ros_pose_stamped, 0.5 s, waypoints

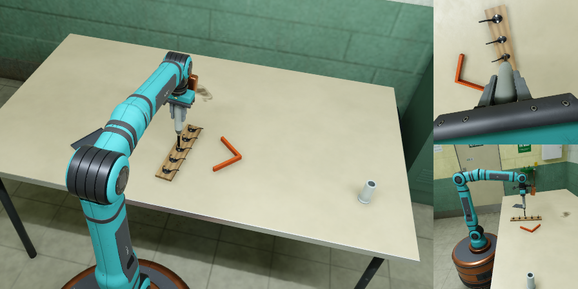R 566 200 193, 1 0 -100, -29 96 0, 30. Base. Camera -300 -555 1199, 59 39 -71, 60 -80 5
pose: {position: {x: 0.5665, y: 0.2000, z: 0.1930}, orientation: {x: -0.149, y: 0.989, z: 0.000, w: 0.004}}
gripper: {position: 0.0298}
base: {forward: 0.0000, left: 0.0000, turn_left: 0.000}

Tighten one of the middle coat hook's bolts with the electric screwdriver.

pose: {position: {x: 0.5657, y: 0.1993, z: 0.1744}, orientation: {x: -0.149, y: 0.989, z: 0.000, w: 0.004}}
gripper: {position: 0.0012}
